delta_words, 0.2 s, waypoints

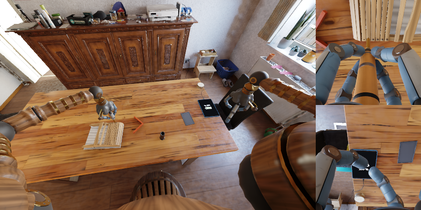R 554 675 491, 1 100 1, -80 0 59, 9, tips 0 -15 163, 146 0 158, 0 14 163, -146 0 158. L -391 789 496, 1 100 1, -68 1 -74, 23, tips 0 21 179, 23 0 179, 0 -22 178, -20 0 178. Base. Camera 994, 0 79 61, 100 0 0

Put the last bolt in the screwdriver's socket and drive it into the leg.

R left 1 tipaway 0 open 1t500500500i500500500m500500500r500500500 L up 1 close 14t502480489i467500478m499529482r530500480 B500500500
